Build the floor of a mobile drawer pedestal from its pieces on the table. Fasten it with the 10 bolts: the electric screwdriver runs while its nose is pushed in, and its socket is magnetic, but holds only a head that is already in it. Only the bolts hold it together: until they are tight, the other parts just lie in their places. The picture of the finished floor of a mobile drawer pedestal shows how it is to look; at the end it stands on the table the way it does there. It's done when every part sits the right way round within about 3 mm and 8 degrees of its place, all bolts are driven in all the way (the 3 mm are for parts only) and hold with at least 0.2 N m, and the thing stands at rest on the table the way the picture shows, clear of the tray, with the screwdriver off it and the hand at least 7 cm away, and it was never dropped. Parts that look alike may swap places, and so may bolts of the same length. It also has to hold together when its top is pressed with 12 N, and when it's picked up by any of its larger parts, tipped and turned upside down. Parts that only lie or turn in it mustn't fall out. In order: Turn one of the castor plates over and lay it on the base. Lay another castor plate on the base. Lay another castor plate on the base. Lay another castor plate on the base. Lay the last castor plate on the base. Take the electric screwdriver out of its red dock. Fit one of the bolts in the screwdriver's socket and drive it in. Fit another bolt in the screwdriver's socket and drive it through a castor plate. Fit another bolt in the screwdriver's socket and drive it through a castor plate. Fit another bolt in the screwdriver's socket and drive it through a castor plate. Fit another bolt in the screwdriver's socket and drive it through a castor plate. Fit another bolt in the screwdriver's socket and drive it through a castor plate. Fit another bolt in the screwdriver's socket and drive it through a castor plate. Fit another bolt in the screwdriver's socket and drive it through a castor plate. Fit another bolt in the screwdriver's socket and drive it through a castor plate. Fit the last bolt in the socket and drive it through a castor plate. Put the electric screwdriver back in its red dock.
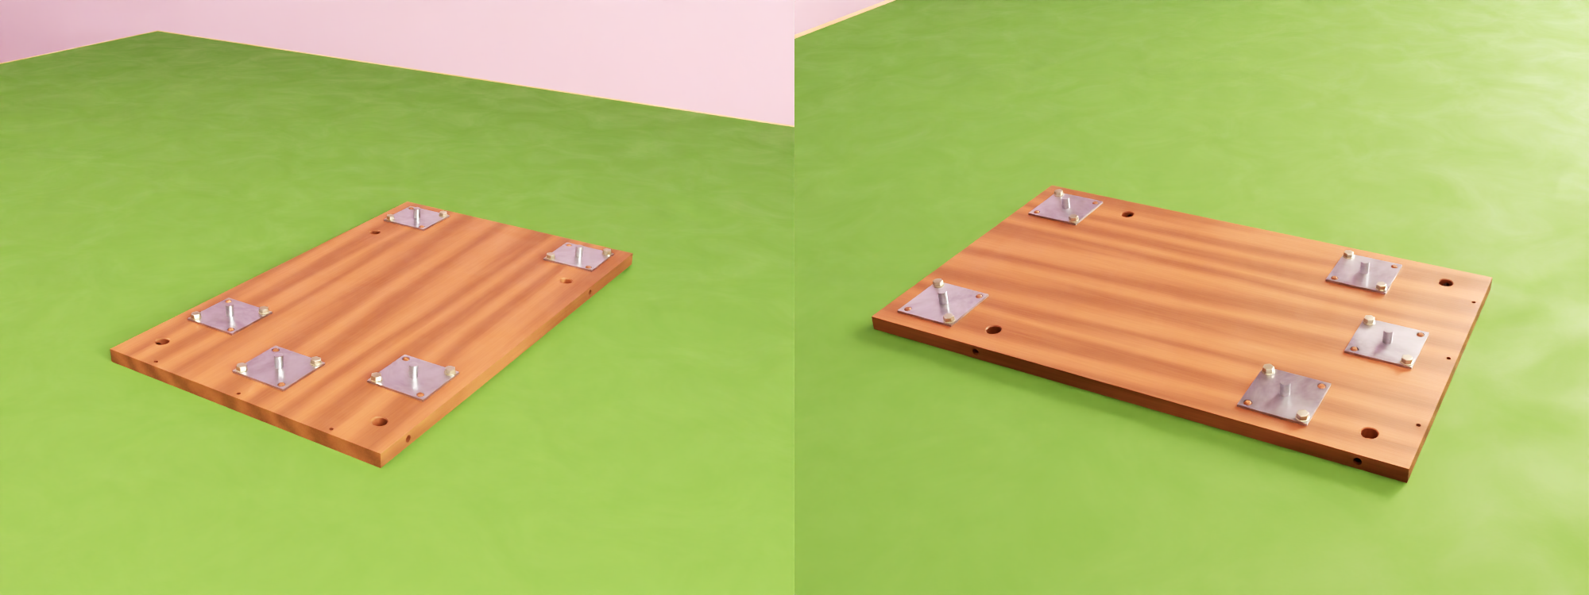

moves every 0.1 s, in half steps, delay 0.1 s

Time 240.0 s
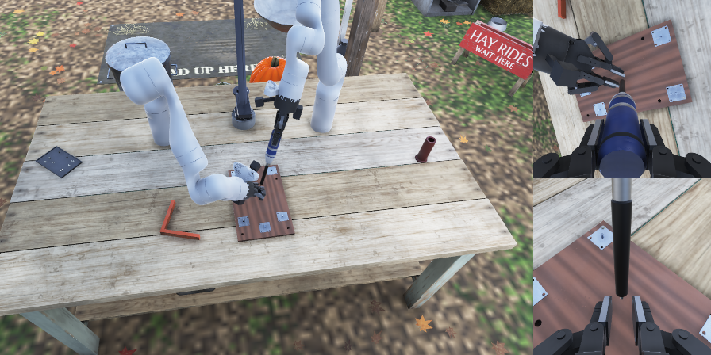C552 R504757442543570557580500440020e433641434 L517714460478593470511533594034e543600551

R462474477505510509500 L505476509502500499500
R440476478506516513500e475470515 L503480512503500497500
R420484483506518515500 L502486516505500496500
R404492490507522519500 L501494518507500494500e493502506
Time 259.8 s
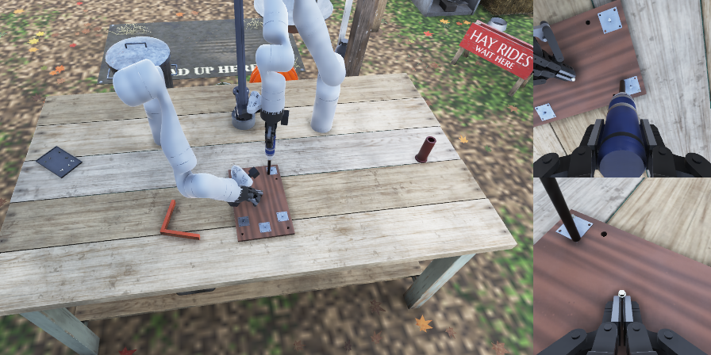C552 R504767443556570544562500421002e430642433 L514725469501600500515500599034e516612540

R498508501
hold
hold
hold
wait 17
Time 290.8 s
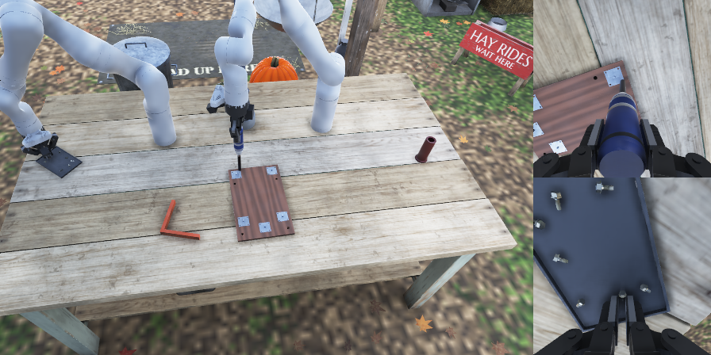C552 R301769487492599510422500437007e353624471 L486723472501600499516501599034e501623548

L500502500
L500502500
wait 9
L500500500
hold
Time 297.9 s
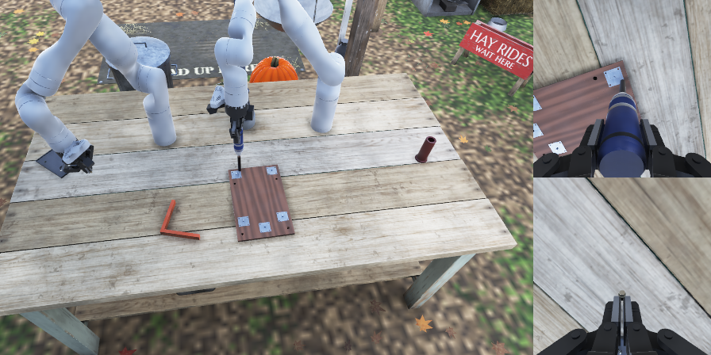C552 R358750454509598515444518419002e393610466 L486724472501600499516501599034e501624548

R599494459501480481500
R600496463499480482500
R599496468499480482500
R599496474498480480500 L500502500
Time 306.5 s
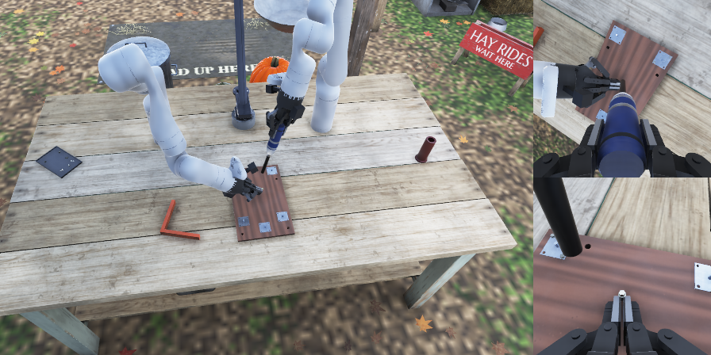C552 R504762443566570528539499408002e423634437 L519703456476596488579527555034e559597536

R500486500 L529502485487526506500
R500486500 L523508487489524505500e520498496
R500486500 L519508488489522505500
R500486500 L512514497489522505500
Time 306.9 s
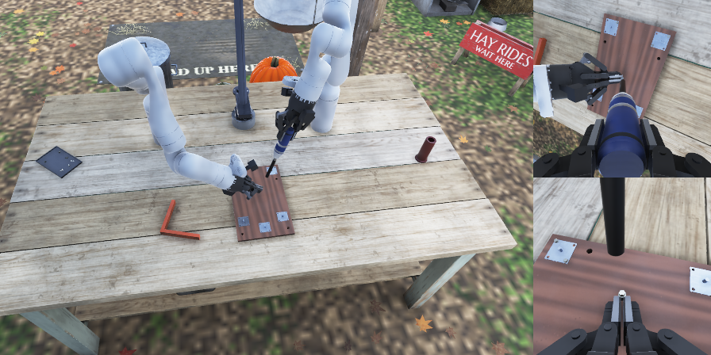C552 R504759443566570528539499408002e422632439 L525704453470594485586533539034e564597535

R500490500 L506512498492514502500
hold
hold
hold
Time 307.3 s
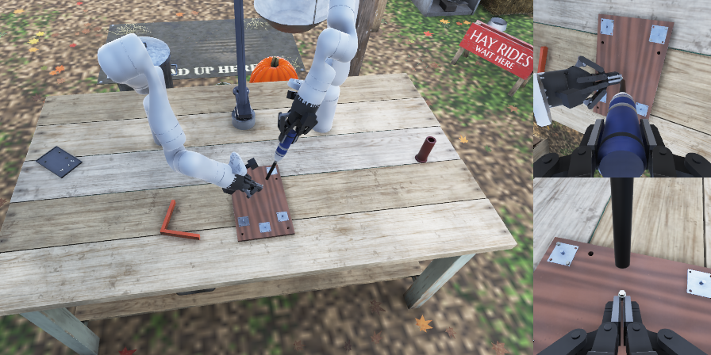C552 R504757443566570528539499408002e422630441 L526706452467593484589537528034e565597534

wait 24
L498500501
L495506497
L493512496
L493514496
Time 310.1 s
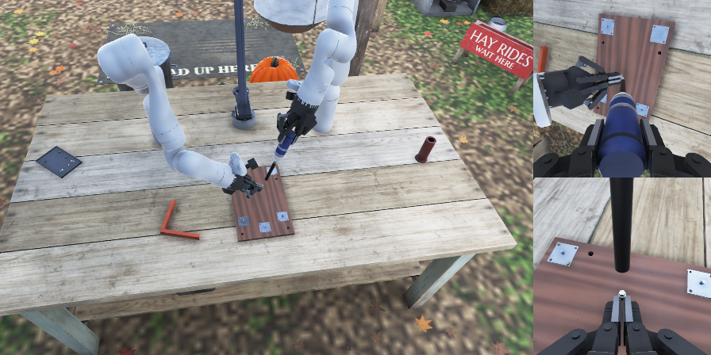C552 R504757443566570528539499408002e422630441 L525707452467593484589537528034e564597534

L491514498
L491512498
L493512498
L496510499
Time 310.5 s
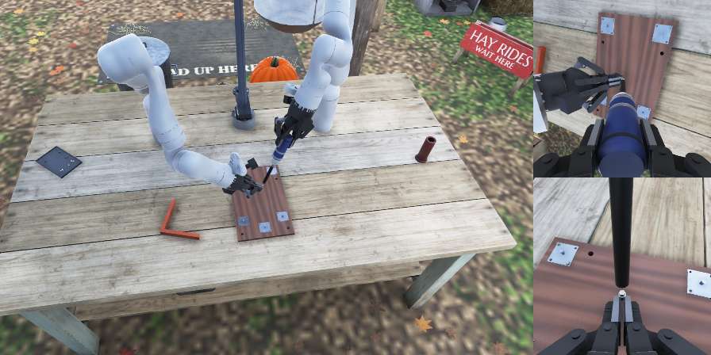C552 R504757443566570528539499408002e422630441 L523710451467593484589537528034e561597532

L498508501
R500498500 L498504499
L498502499
L498502499
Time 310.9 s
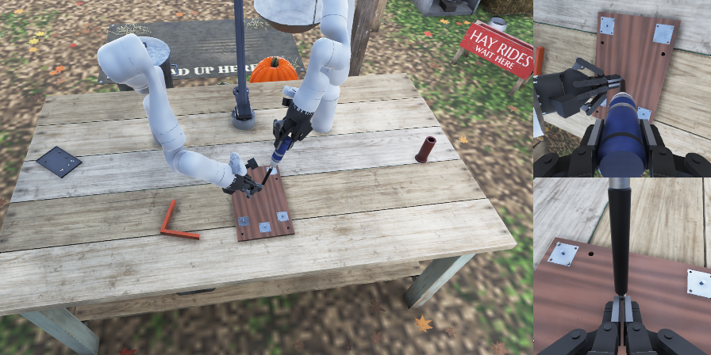C552 R504757443566570528539499408002e422630441 L523712451467593484589537528034e559597531

hold
hold
L501500498
L499502498
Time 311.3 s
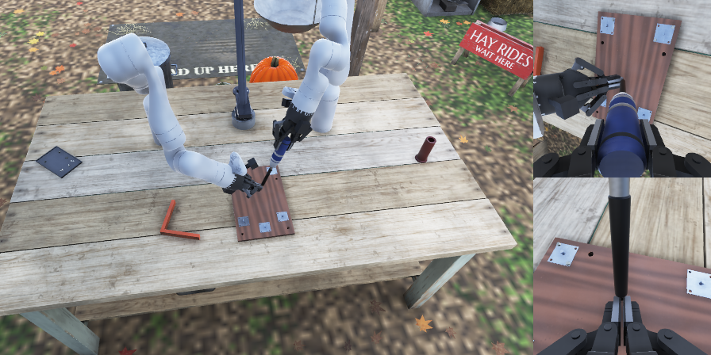C552 R504757443566570528539499408002e422630441 L523713451467593484589537528034e558597530

L500502500501494502500
R500500500 L500500500505482505500
L500500500512468505500
L498500501514458506500e482502501
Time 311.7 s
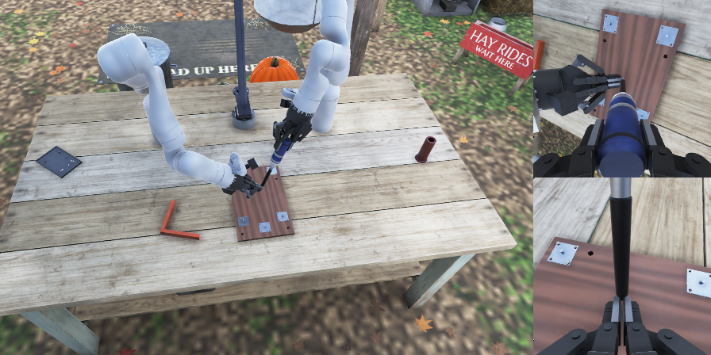C552 R504757442566570528539499408002e422630441 L523713451467593484585537537034e558597530

L498500501517452508500
L499498498517452508500
L500498500517452508500
L498498501517452508500e488502503
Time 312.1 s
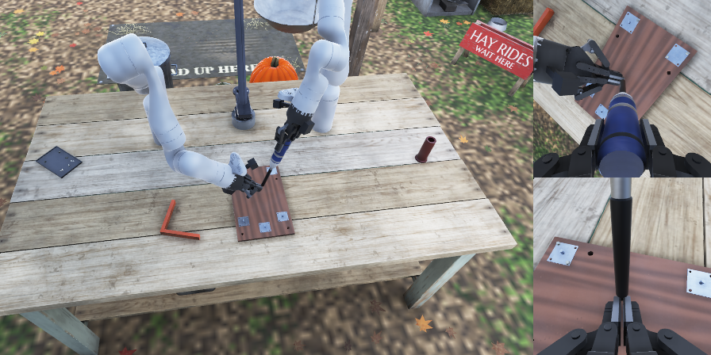C552 R504757442566570528539499408002e422630441 L523713451467593484567535565034e555598531

L500498500517452510500
L500498500517452508500
L500498500517450510500
Re509500502 L500500500517450510500
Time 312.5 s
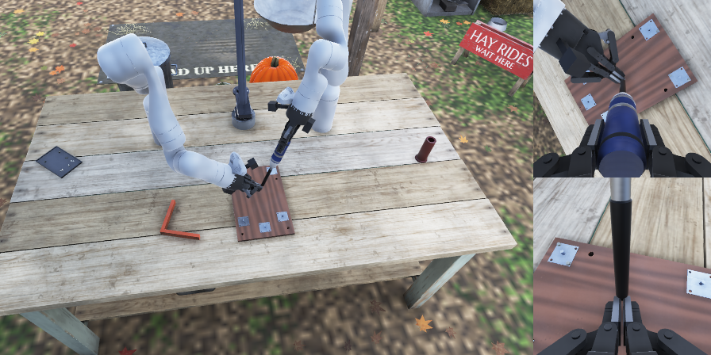C552 R504757443566570528539499408002e422630441 L523713451468593484537528589034e553598531

L500498500519448509500
L498498501517452508500
L499498498514460506500e480504502
L499500498510474505500
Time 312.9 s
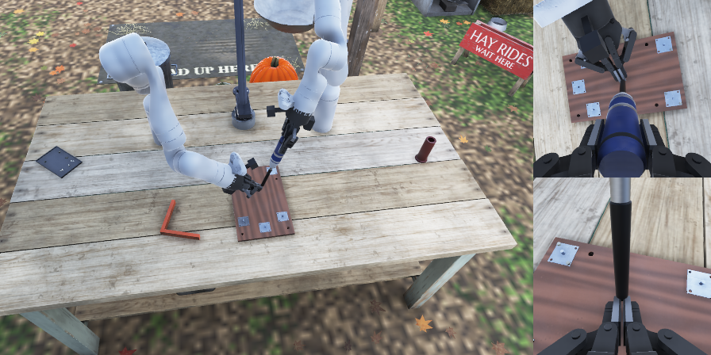C552 R504757443566570528539499408002e423630441 L522714451468593484496516599034e551599532

L500498500500500500500
L498498501491522496500
L500498500488534495500
L500498500489532497500
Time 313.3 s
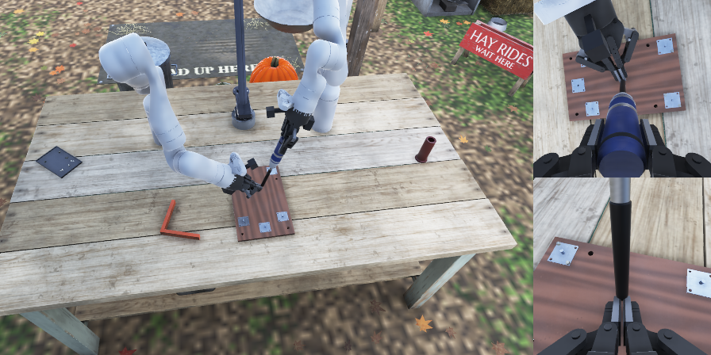C552 R504757442566570528539499408002e423630441 L522714451469594484496516599034e549599532

L500498500493520498500
hold
hold
hold
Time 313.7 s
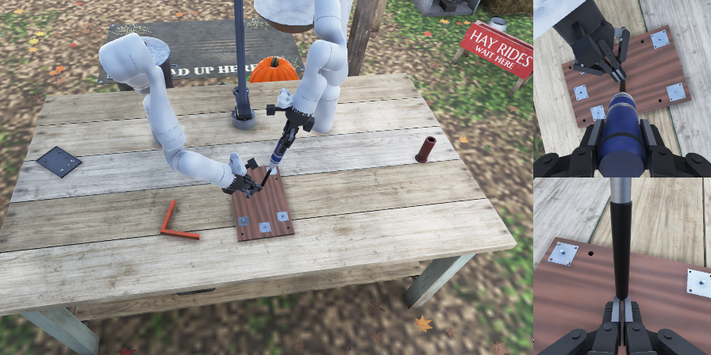C552 R504757443566570528539499408001e423630441 L522714451468594484512521597034e550599531

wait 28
R500500500500500500514
hold
hold
R496496499500500500490 L502492501
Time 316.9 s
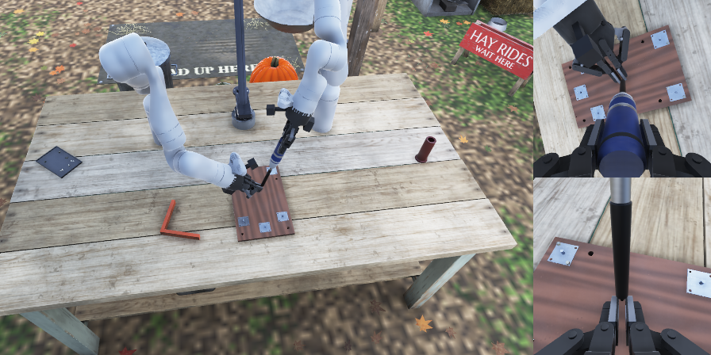C552 R504757443566570528539499408018e423630441 L522714451468593484512521597034e550599531

R489488497 L505484503
R474480491 L502474508
R459474489501500502500 L496472514499500498500
R438476488 L480478518501500496500
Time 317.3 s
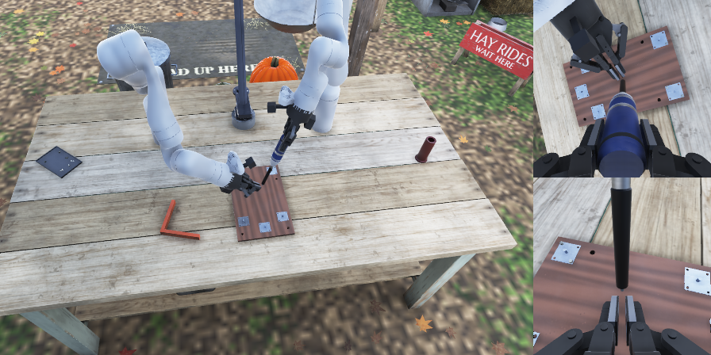C552 R501755442566570528539499408007e421628443 L523711452468593484512521597034e554598533

R421482492501500504500 L466490518503500495500
R404492492500502506500 L456498519504500493500
R403494496500500506500 L452504516504500491500
R399500498500500508500e467480522 L450506514504502491500e440510503
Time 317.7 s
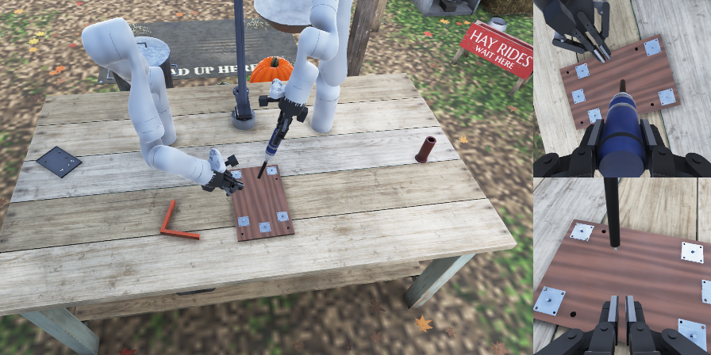C552 R485751440564572527539500408006e413622448 L516708456472595485512519598034e555597536

R398498494498502509500 L449504510505502490500
R396498494499502511500 L449504510507500488500
R395500490499502513500 L447506511507500488500
R396502492499502513500 L447508511505500488500
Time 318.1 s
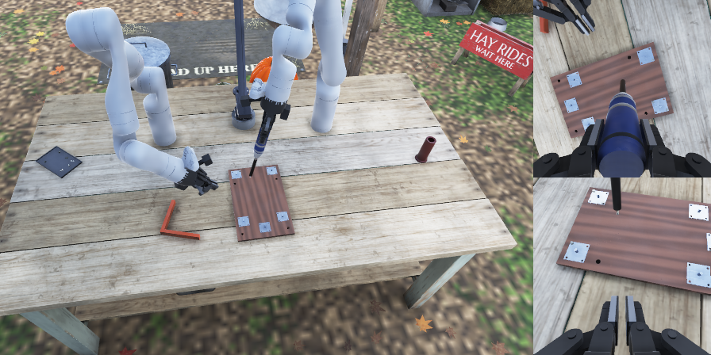C552 R463750439560576525537501407006e405618452 L506710458481598489514514598034e541601536

R398500492498502515500e483486521 L448510509505500488500
R398500494498502515500 L448512509507500488500
R399498496498502515500 L447512511507500488500
R399500496499504517500 L449512512505500488500
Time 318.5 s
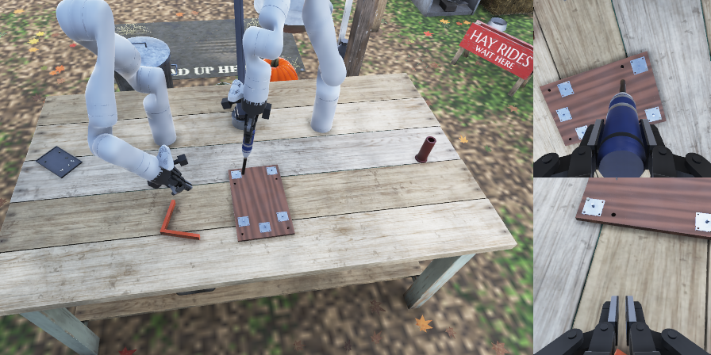C552 R441750438553582523535504406006e400615457 L494712461490599494515508599034e526606536

R403496496497504518500e496486524 L451514512504500491500
R401498501497504518500 L455518511504500493500
R399496504497504520500 L462524507505500495500
R398498506497504520500 L476524503503500495500
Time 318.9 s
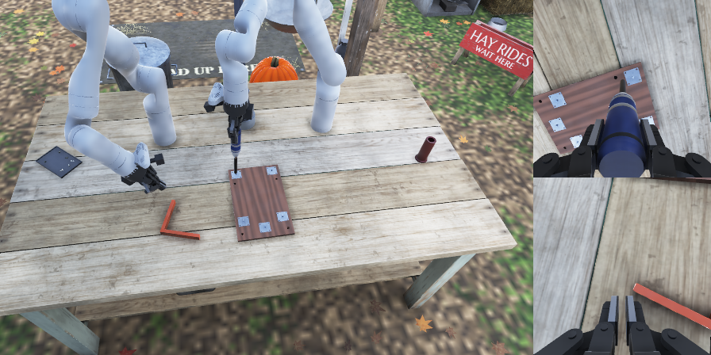C552 R419750437544588519531505405006e397612463 L484715463498600497515503599034e514613535

R400498506497504518500 L487520499
R399498510497504518500 L495510497500500500500
R401496516495504520500
R402496522495506520500e496488524
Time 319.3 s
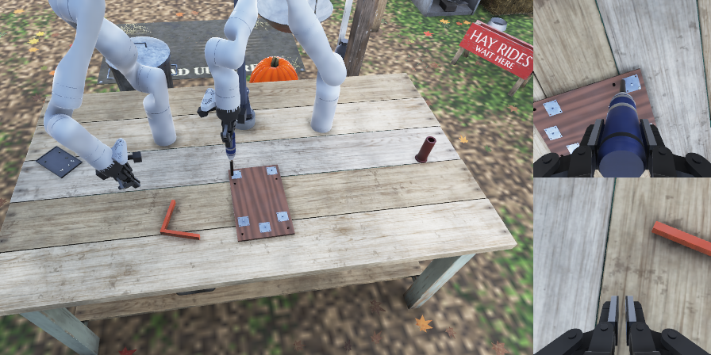C552 R400749439534593516527507404006e393610467 L480720463501600498516501599034e509617534

R401498526495506518500
R403502532497504518500
R404504534495504518500 L500498500499500498500
R407504539495506518500
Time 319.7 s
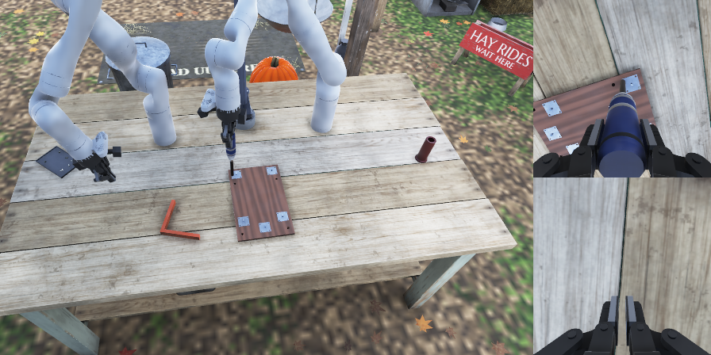C552 R379749444522597511522506403006e391607473 L480720463501600499515501599034e509617533

R409504545497506518500
R412508550496504516500e485496515
R415510553494504516500
R419512559496506516500
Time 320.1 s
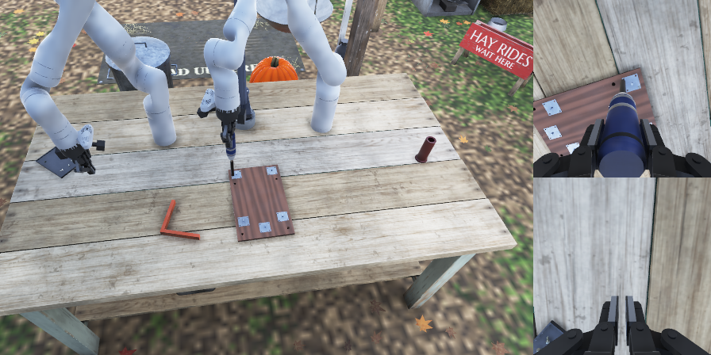C552 R356750455509599507518505402006e387606477 L480720463502600499516501599034e509617534

R420512560496506514500e460498534
R420514562496504514500e445498549
R420512562496504514500e441500556
R422514562495504512500e441504556
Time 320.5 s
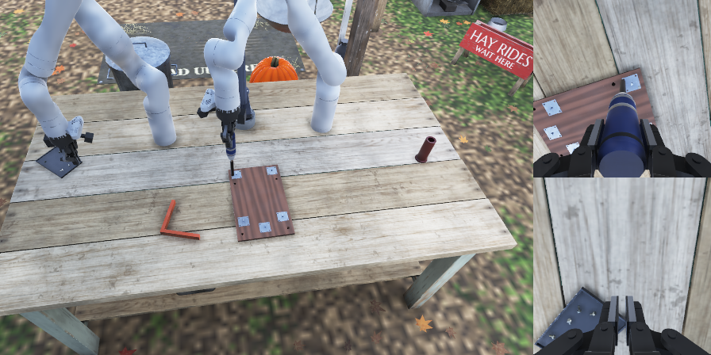C552 R341752466501600504514504401006e378606484 L480720463501600499516501599034e509617534

R424518563496502509500e437508557
R433522557496502509500e441512554
R445522547496504509500e447514548
R460528534496502507500
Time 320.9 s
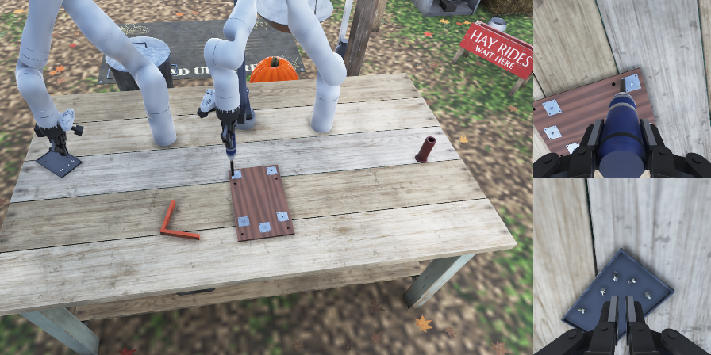C552 R324756479493600501511502401006e365608496 L480720463501600499515501599034e509617534

R474532520497502505500e459518518
R489532512499502504500
R495524504
R500514500499500502500
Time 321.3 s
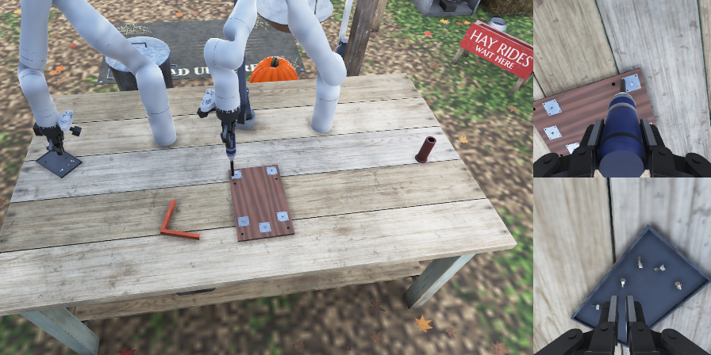C552 R317762486488599499510500400006e356611501 L480720463501600499515501599034e509617534

R500506500
hold
hold
hold
hold
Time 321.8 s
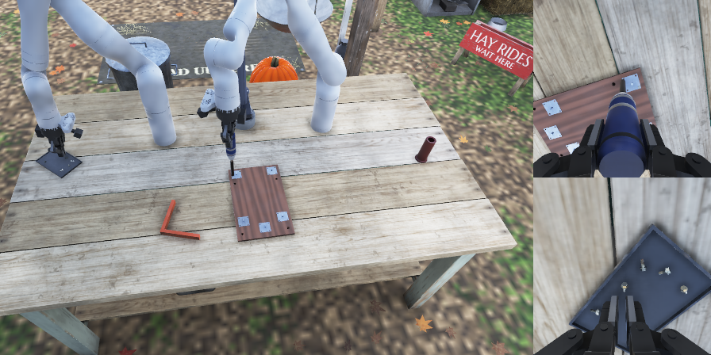C552 R316765486487599499509500400006e354612500 L480720463502600499515501599034e509617534

hold
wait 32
R499504498 L499500502
R499508496 L499504502
R499510496 L499506502
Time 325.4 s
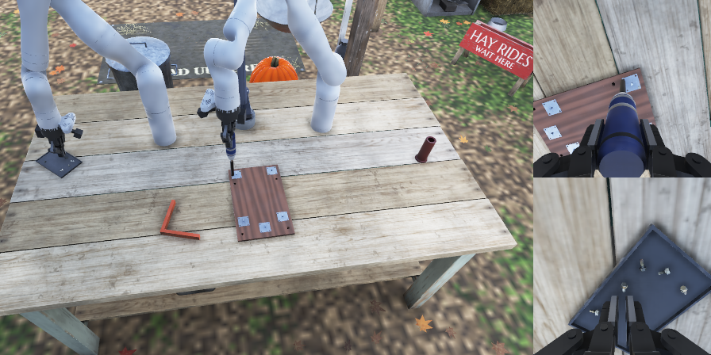C552 R316765486487599499509500400006e354612500 L480720464501600499515501599034e509617534

R498508499500502500500 L501506502
R499510498 L500504500
R499510498 L500502500
R499508498 L500502500
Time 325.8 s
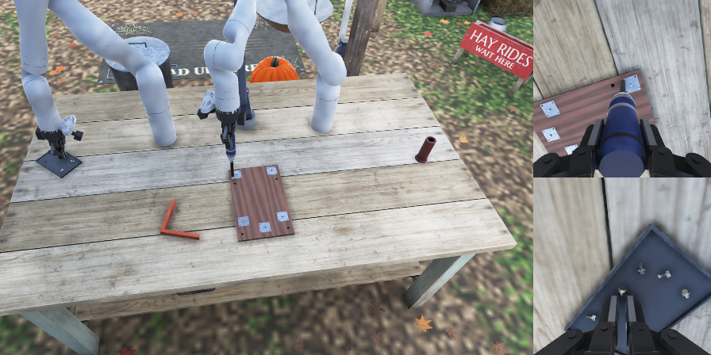C552 R316767485487599499508500400006e352614498 L480722464502600499516501599034e508617534

R500504500
R500504500 L500500500
R500504500
L500500500
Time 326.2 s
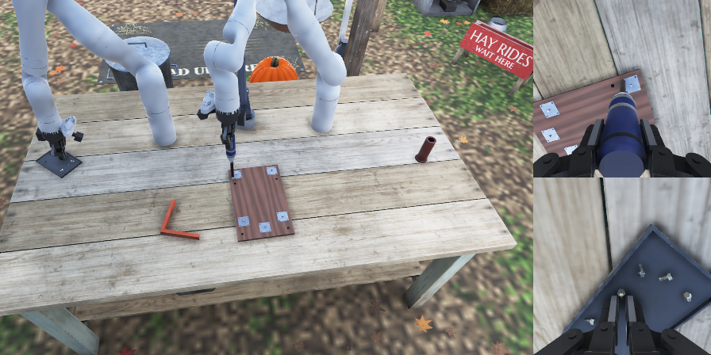C552 R316769485487599499508500400006e351615497 L480722464502600499516501599034e508617534

R499504498
L500500500
L500500500
L500502500
L500502500
L502504499
L502506501
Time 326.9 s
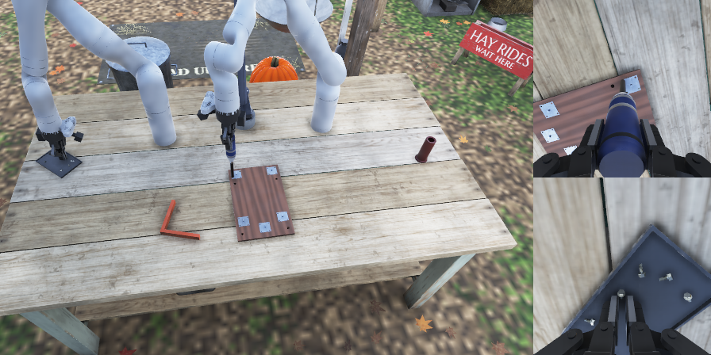C552 R316769485487599499508500400006e351615497 L480723464502600499515501599034e508618534

hold
hold
hold
hold
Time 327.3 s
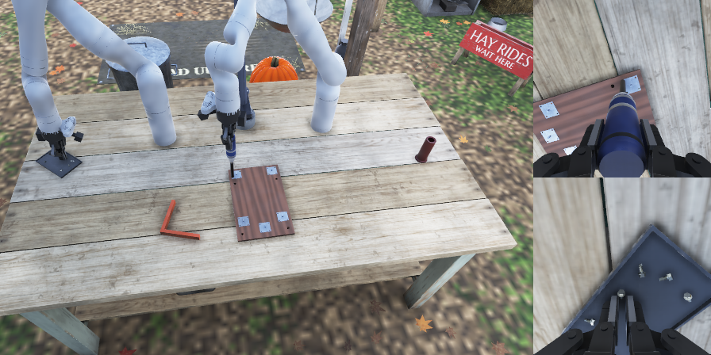C552 R316769485487599499508500400006e351615497 L480723464501600498515501599034e508617534

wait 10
L500502500
L500500500
L501500502
hold
L500494500
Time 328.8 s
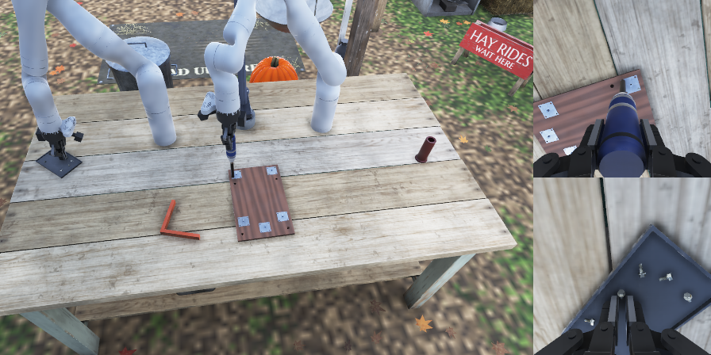C552 R316769485487599499508500400006e351615497 L480723464501600498515501599034e508618534

hold
hold
L500500500
hold
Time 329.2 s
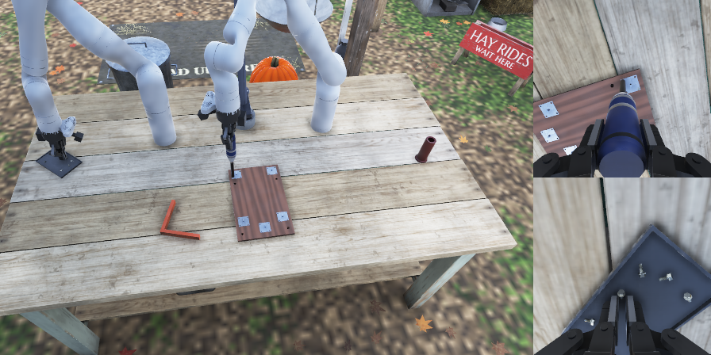C552 R316769485487599499508500400006e351615497 L480723464502600499516501599034e508617534

hold
L500500500
L500502500
L500504500
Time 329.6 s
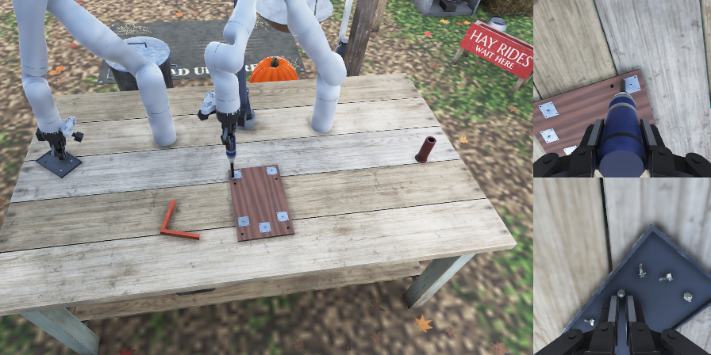C552 R316769485487599499508500400006e351615497 L480723464501600498516501599034e508617534

hold
L500500500
hold
hold
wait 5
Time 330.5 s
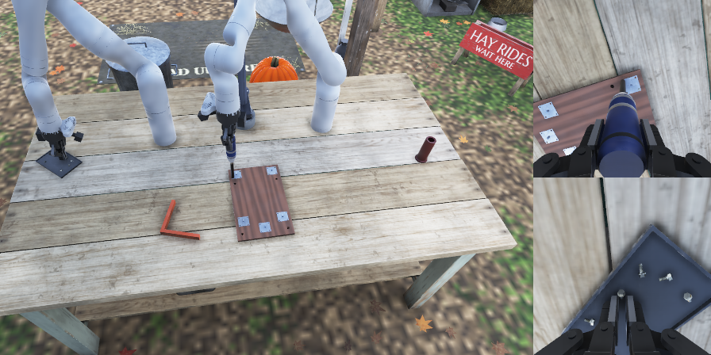C552 R316769485487599499508500400006e351615497 L480724464502600498515501599034e508618534

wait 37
R500504500500500500495
hold
hold
hold
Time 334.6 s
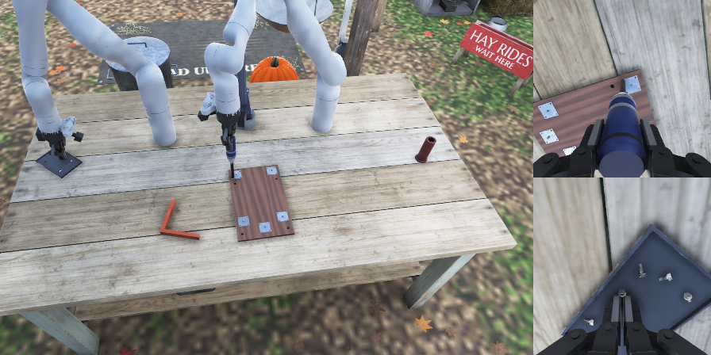C552 R316769485487599499508500400002e351615497 L480724464502600498515501599034e508618534

R500502500
R502492499
R503476497
R508458491
R517452480
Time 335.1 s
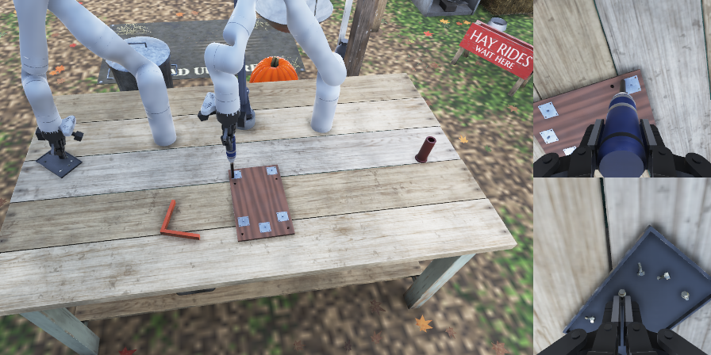C552 R316768485487599499508500400002e353613498 L480724464502600498515501599034e508618534

R537458462503498497500
R553466445505496495500
R564476434505496495500
R569482428505496495500
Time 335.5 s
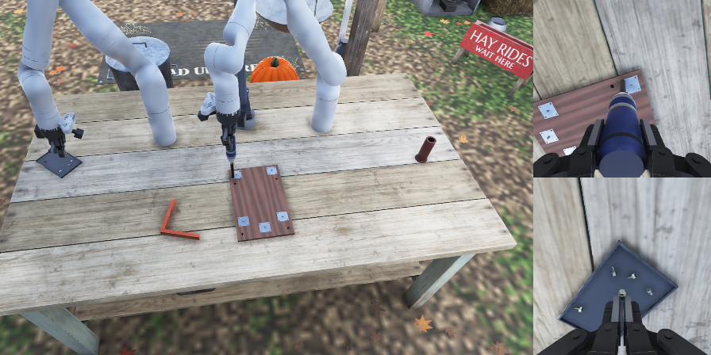C552 R324757478489599500510501400002e364608496 L480724464502600498516501599034e508618534

R572486425505496495500
R570486426504494493500
R571486428505494490500
R571486430507494490500
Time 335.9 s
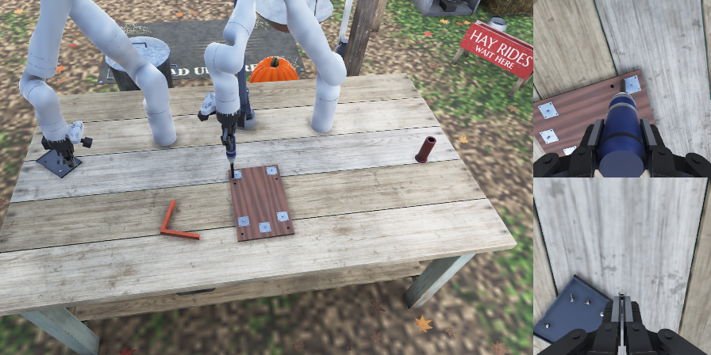C552 R337754464492600503512504401002e374606488 L480724464502600498516501599034e508618534

R571488430507492490500
R573490429507492488500
R576488432507492488500
R580490438506492486500
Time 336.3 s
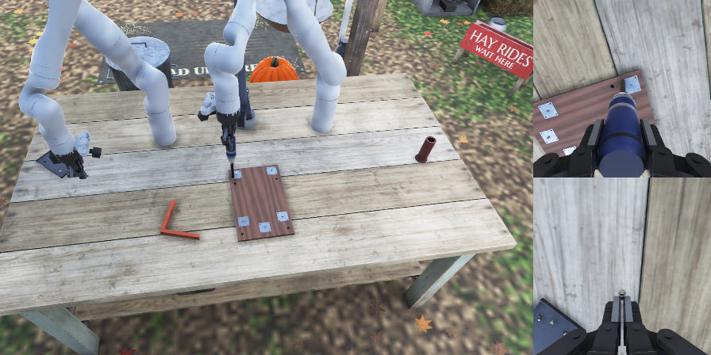C552 R352751449499600507518508402002e378607481 L480724464502600498515501599034e508618534

R583492443506492486500
R588496450508492485500
R594496457508490485500e518514460
R596496464508490485500
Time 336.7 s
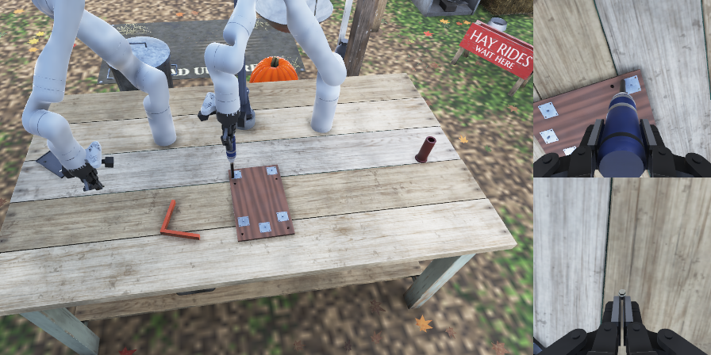C552 R372749434509599514526511404002e380610473 L480724464502600498515501599034e508618534

R598498472506490484500 L500502500
R600502478506490484500 L499506498
R598502480508490483500 L500508500
R598500485508490483500 L500510500
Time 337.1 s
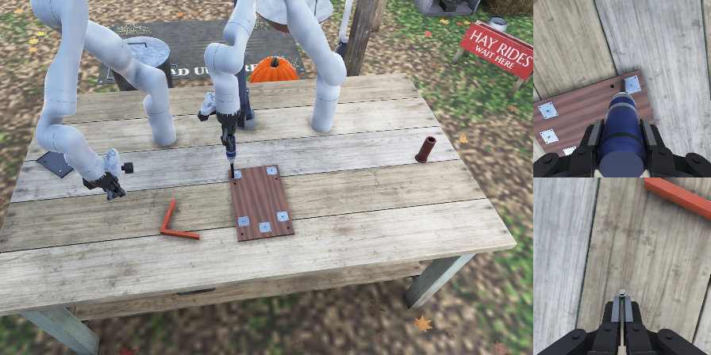C552 R393748428518596520534513407002e384613465 L480724464502600499516501599034e508618533

R597500491506492484500 L500510500
R601504498505492482500
R602506502505492482500
R602508508505492482500 L502508501
